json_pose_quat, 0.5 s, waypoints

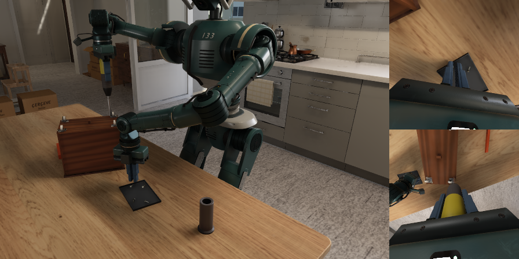R 387 -222 343, 0 0 -100, -17 -99 0, 37. L 442 23 29, 0 1 -100, -54 84 1, 8. Base. Camera 881 823 577, -62 -68 -38, -74 67 1
{"right": {"position": [0.387, -0.222, 0.343], "rotation": [0.002, -0.996, 0.085, -0.001], "gripper": 0.037}, "left": {"position": [0.442, 0.023, 0.029], "rotation": [0.000, 0.281, -0.960, -0.003], "gripper": 0.008}, "base": [0.000, 0.000, 0.000]}

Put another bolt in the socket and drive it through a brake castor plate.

{"right": {"position": [0.388, -0.221, 0.343], "rotation": [0.003, -0.996, 0.085, -0.001], "gripper": 0.000}, "left": {"position": [0.443, 0.022, 0.030], "gripper": 0.009}}
